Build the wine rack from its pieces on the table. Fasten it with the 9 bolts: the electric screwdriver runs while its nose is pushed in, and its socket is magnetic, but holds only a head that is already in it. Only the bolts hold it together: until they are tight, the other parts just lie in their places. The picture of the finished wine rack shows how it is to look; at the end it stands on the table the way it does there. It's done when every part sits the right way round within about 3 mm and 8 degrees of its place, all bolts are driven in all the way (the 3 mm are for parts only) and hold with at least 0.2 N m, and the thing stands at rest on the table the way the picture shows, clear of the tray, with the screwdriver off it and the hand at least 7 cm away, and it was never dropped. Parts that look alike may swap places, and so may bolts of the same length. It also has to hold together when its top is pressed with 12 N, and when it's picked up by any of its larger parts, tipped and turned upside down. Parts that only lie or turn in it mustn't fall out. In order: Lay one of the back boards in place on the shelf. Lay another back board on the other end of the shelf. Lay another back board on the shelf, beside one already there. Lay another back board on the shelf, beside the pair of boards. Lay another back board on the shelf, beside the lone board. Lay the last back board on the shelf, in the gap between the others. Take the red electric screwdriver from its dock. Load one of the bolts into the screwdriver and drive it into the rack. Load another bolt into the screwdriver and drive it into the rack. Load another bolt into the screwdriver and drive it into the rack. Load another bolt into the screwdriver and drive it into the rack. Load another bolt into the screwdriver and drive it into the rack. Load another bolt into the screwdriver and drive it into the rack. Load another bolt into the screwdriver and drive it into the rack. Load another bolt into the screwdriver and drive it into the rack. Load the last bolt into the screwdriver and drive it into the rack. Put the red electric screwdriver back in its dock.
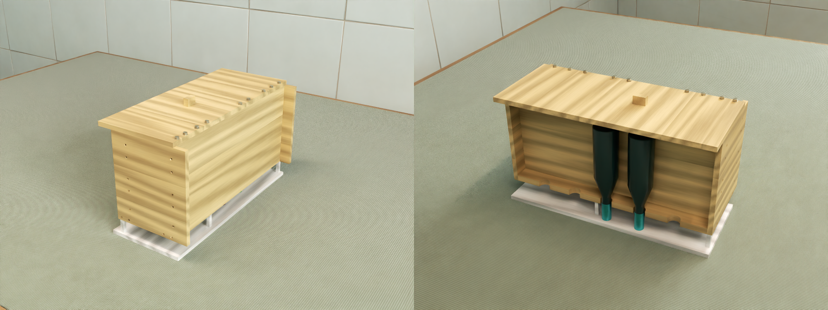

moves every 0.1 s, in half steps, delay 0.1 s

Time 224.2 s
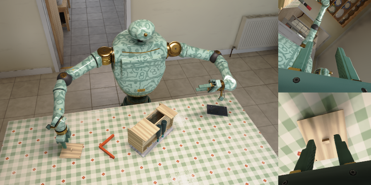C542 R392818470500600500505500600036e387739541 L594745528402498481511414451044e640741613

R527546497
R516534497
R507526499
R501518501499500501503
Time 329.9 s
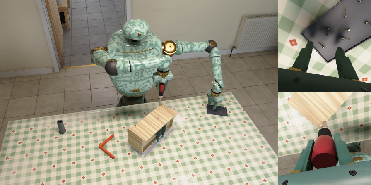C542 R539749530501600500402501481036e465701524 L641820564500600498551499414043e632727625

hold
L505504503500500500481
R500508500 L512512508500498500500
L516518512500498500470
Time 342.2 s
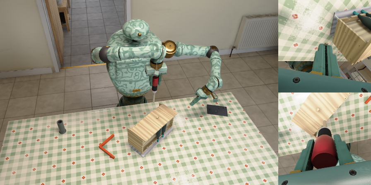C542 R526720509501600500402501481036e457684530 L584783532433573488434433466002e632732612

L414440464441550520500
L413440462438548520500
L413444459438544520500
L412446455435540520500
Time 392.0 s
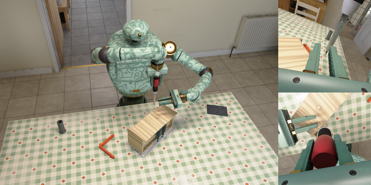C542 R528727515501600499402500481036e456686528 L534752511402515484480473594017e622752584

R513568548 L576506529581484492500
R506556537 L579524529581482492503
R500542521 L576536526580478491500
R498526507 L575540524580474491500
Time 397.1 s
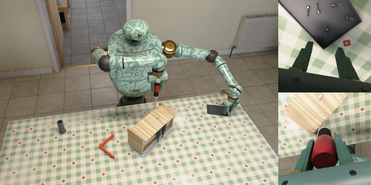C542 R531743522500600500402500481036e456694524 L664821553501600500589499545044e632736608

R499504499
R500502500
hold
R500500500
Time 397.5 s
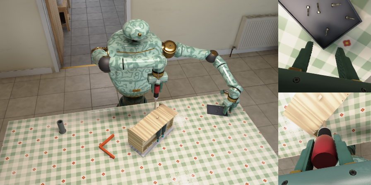C542 R531744521500600500402500481036e456695523 L664820553501600500589499545044e632736608

hold
R499500501
R500502503
R499504501
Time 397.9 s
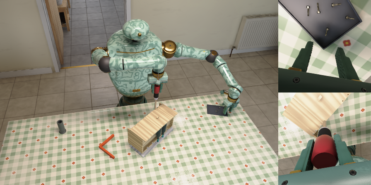C542 R531745521500600500402500481036e456695523 L664820553501600500589499545044e632736608

R499506501
R499504501
R499504501
hold
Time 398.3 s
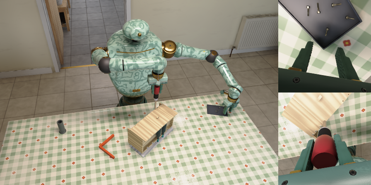C542 R531747521501600500402500481036e456696523 L664820553501600500589499545044e632736608

R499500501
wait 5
R500500500
R500504500
R500506500
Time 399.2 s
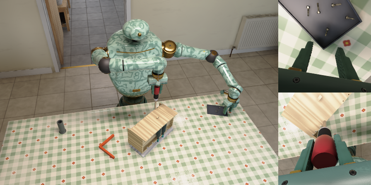C542 R531747521500600500402500481036e456696523 L664820553501600500589499545044e632736608

hold
hold
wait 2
R499506501
hold
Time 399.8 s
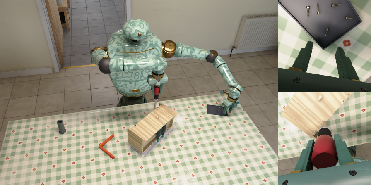C542 R531747521500600500402500481036e456697522 L664820553501600500589499545044e632736608

R500506500
R500508500
hold
hold
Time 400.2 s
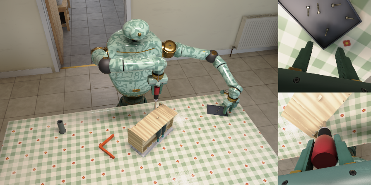C542 R531748521500600499402500481036e456697522 L664820553501600500589499545044e632736608

hold
R500508500
hold
hold
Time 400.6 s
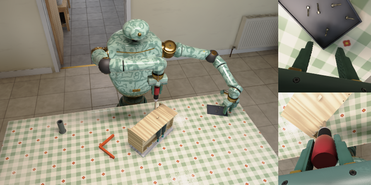C542 R531748521500600499402500481036e456697522 L664820553501600500589499545044e632736608

hold
R499508501
hold
R500508500
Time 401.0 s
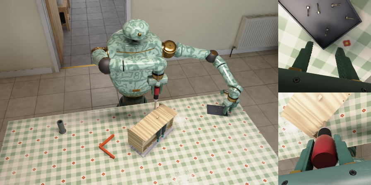C542 R531748522501600499402500481036e456697522 L664820553501600500589499545044e632736608

hold
R500508500
hold
hold
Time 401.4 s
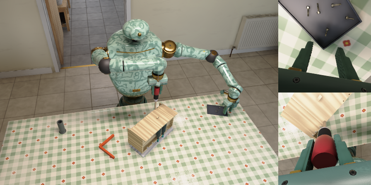C542 R531748521500600499402500481036e456697522 L664820553501600500589499545044e632736608

R500508500
hold
R500508500
hold
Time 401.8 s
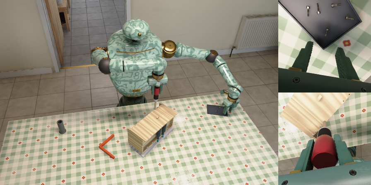C542 R531748521500600499402500481036e456697522 L664820553501600500589499545044e632736608

hold
R500510500
hold
hold
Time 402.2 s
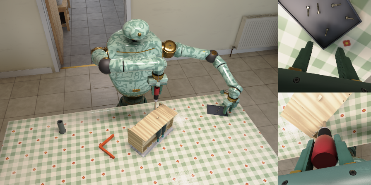C542 R531748521500600499402500481036e456697522 L664820553501600500589499545044e632736608

hold
hold
hold
hold
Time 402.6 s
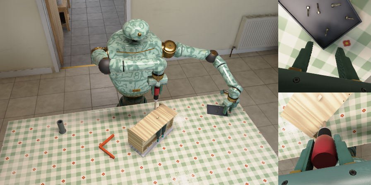C542 R531748521500600499402500481036e456697522 L664820553501600500589499545044e632736608

hold
hold
hold
hold
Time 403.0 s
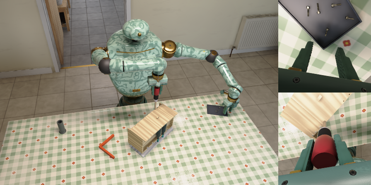C542 R531749521500600499402500481036e456697522 L664820553501600500589499545044e632736608

R500510500
hold
hold
hold
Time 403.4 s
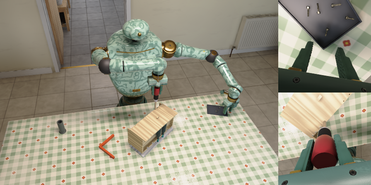C542 R531749521500600499402500481036e456697522 L664820553501600500589499545044e632736608

hold
L500502500500500500480
L495508507
L489516515500498500470
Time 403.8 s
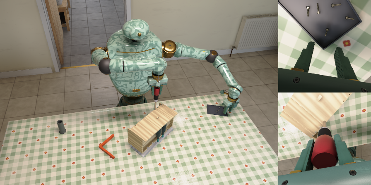C542 R531749521500600499402500481036e456697522 L664821553501600500589499545024e632736608

L489520518
L490520516
L495516510
L497514505
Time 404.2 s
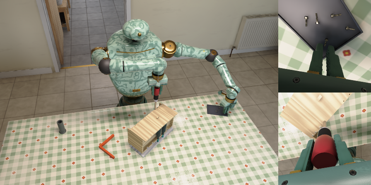C542 R531749521500600499402500481036e456697522 L662825556501600500589499546009e632737610

R500510500 L499512501
L503512500
hold
L500504500
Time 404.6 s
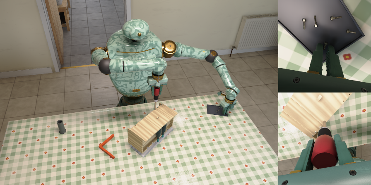C542 R531749522501600499402500481036e456698522 L662827557501600500589499546009e632737609

R500508500
hold
R500510500
L500502500
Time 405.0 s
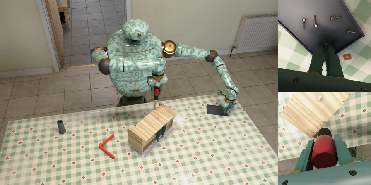C542 R531749522501600499402501480036e456698522 L662827557501600500589499546009e632737610

L500500500
hold
hold
L499500499500500500491
hold
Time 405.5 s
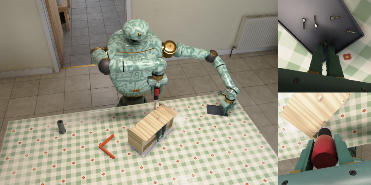C542 R531749522501600499402500481036e456698522 L662827557501600500589499546002e632737610

hold
hold
hold
hold
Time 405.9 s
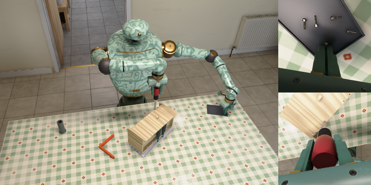C542 R531749522501600499402500481036e456698522 L662827556501600500589499546002e632737610

hold
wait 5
R500502500 L500492500
R501486499 L500478500500504500500
R499464493 L499456499498520504500
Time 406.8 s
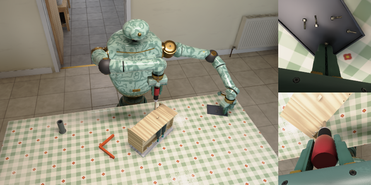C542 R531748521500600500402500481036e456697522 L662826556501600500589499546002e632736610

R493434480 L494432500495548512500
R488412471 L487418501492568521500
R488406465 L482420497487576522500
R490410461 L471430491484578522500
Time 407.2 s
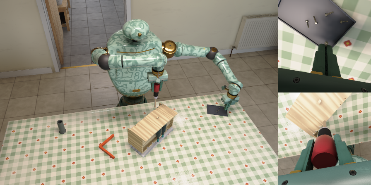C542 R529732516501600500402500481036e456688527 L661810556489599496599512502002e632732615

R488418462 L452438479482578522500
R486436469 L432448472479576519500
R490468482 L424456471476574518500
R495492491 L421464474472574520500
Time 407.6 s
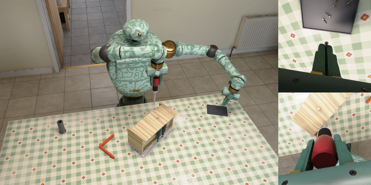C542 R527719509501600500402501481036e458681532 L651800551474596493586520452002e632730616

L421470474469574519500
L418474474465572518500
L417476472462570517500
L417478472459568517500
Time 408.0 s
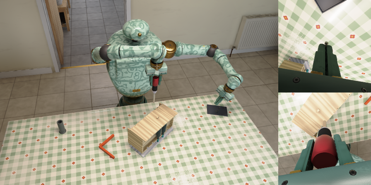C542 R527719508500600500402500481036e458681532 L634794544456589490545512412002e632730615

L415476471455566516500
L415474471452564515500
L417474472451562514500
L420476472448562514500
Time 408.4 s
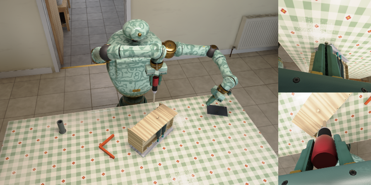C542 R527719509500600500402500481036e458681532 L615789537441580488498483401002e632731614

L421476471445560514500
L422476473442556513500e501502483
L421474471440552513500
L423474470438550512500
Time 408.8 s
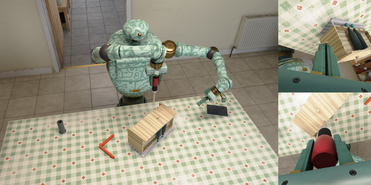C542 R527719508500600500402500481036e458682532 L598783530427567486462444426002e632732610

L420478470436548512500
L417480469433546511500
L418478471431544510500
L420476472431540510500
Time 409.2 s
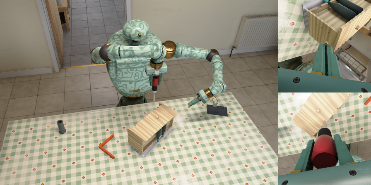C542 R527719509500600500402500481036e458682532 L579777523417553486450416477002e632735604

L420472472429536510500
L420472472426534510500
L421472474426532510500
L421472474426528510500
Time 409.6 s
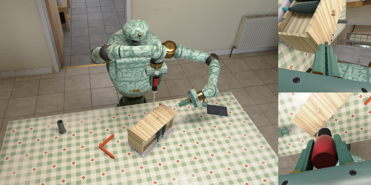C542 R527719509500600500402500481036e458682532 L562771518409539485459417536002e630741597

L421472471423524509500
L423472470422520508500
L423472470422518508500e477540459
L422474473422514508500
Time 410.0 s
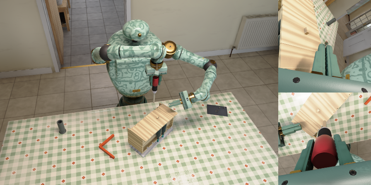C542 R527719508500600500402500481036e458682532 L545764513404523485474449582002e625749589

L425476476423512509500
L432480483434508507500
L448488490459504505500
L468494497483500502500
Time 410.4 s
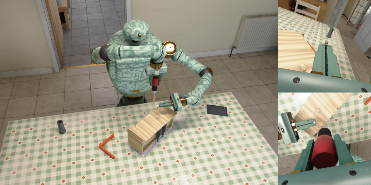C542 R526719508500600500402500481036e458682532 L529759510402509484484495599002e618759582

L486498499
hold
L500500503500500500500
hold
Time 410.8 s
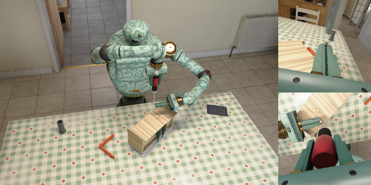C542 R527719508500600500402500481036e458682532 L527759510402508484484499599002e618759581

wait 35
L499498501
L489494499
L479488497
L479486497
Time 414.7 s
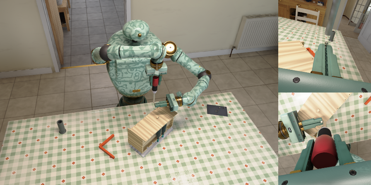C542 R527719508500600500402500481036e458682532 L525758509402508484484499599002e617759580

L487486498
L496488501
L500490500
L500490500
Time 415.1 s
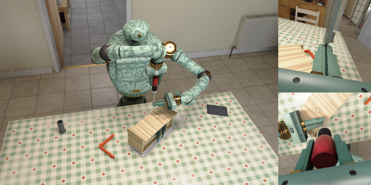C542 R527719508501600500402500481036e458682532 L523756509402508484484499599002e617759579

L500488500499500501500
L500486500
L500486500
L499486501
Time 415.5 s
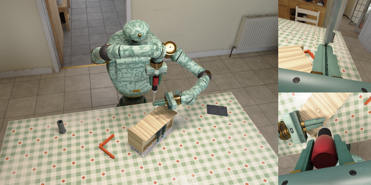C542 R526718508500600499402500481036e458681532 L523755509402508484484499599002e617758578

L500486503
hold
hold
hold
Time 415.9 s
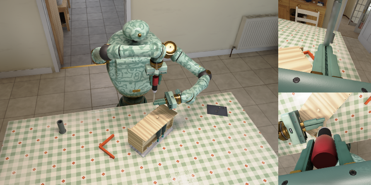C542 R526718509500600500402500481036e458681532 L523754509402508484484499599002e617757578

hold
hold
hold
hold
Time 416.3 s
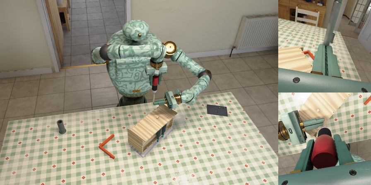C542 R526718509500600500402500481036e458681532 L523754509402508484484499599002e617757578

L499500501
L499506501
L499510501499500501514
L500506503500500500512
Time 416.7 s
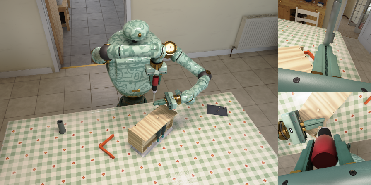C542 R526719509500600500402500481036e458682532 L523755509402508484484500599016e617758578

hold
L500500500
hold
hold
L508502503
